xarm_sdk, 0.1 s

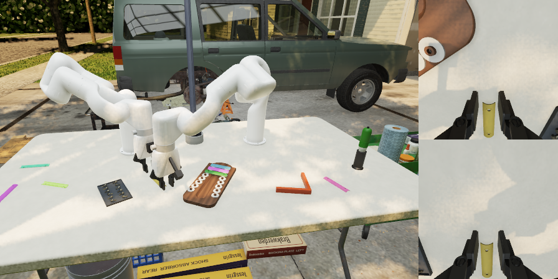R 306 -232 800, 4 2 -100, -46 89 0, 30. L 446 -162 800, -4 -2 -100, 46 -89 0, 30. Camera 1308 -144 1360, -90 16 -41, 17 99 0
right.set_servo_cartesian([306.1, -232.4, 800.5, 179.8, 2.3, -152.9])
right.set_gripper_position(282)
left.set_servo_cartesian([445.5, -161.9, 800.0, 179.9, 2.5, 27.3])
left.set_gripper_position(286)

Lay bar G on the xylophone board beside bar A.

right.set_servo_cartesian([307.3, -231.6, 799.5, 179.8, 2.3, -152.9])
right.set_gripper_position(81)
left.set_servo_cartesian([445.6, -161.9, 799.0, 179.9, 2.5, 27.3])
left.set_gripper_position(85)
